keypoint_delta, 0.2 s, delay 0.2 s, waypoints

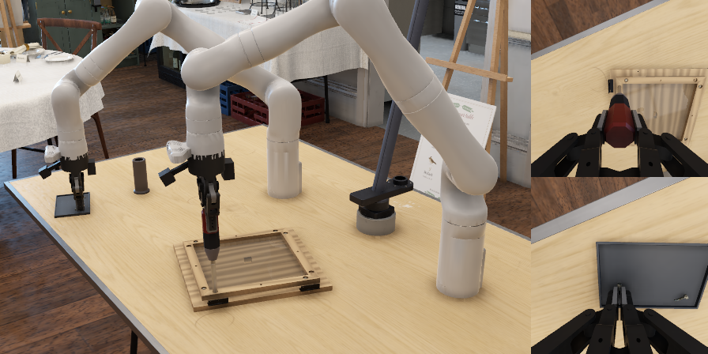R -531 793 1800, 0 100 0, -25 0 97, 2. L -126 620 1322, 1 100 -2, -25 2 97, 32. Camera 821, -1 37 93, 100 2 0

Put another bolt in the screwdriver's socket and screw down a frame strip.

R513458492511498490510500480 L502491499501500491496501510
